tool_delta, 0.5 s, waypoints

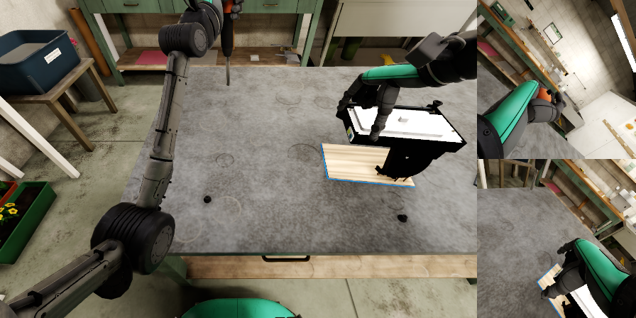R 251 270 338, -7 100 -4, -32 2 95, 60, tips 15 -5 125, 15 98 126, 6 43 74, -10 40 66, -21 39 59. L 31 92 545, 88 -8 46, 47 9 -88, 0, tips 36 -63 103, 20 -36 70, 5 -35 70, -9 -32 64, -22 -32 60. Base. Camera 531, 0 77 64, 100 0 0

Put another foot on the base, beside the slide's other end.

R587525571507525485461t501522499i501479499m501500497r500500497l500501497 L501500500500499500500t499498499i501491485m500492487r499487491l500492490
